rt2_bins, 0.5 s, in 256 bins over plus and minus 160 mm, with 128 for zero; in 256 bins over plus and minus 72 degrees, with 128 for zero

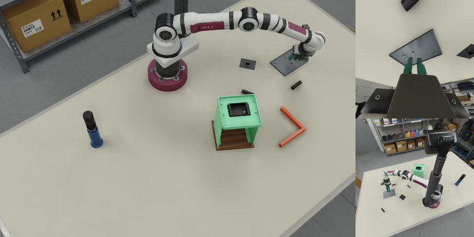R 277 474 804, -39 21 -89, -61 -79 8, 12. Camera 899 -643 2135, -43 33 -84, 61 79 0

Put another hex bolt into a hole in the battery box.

0 131 127 119 156 151 127 217
